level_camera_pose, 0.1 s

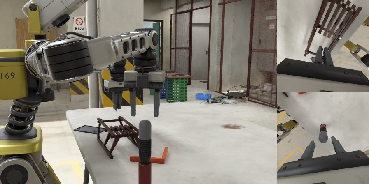R 18 197 841, 0 100 0, 98 0 -19, 56. L -95 275 1290, -4 100 7, -84 1 -55, 6. Base. Camera 447, 0 16 99, 100 0 0
R505549460500600500598500481056 L476569572496600507416501445006 B500500500

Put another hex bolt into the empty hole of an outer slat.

L474571562490598517415500447006
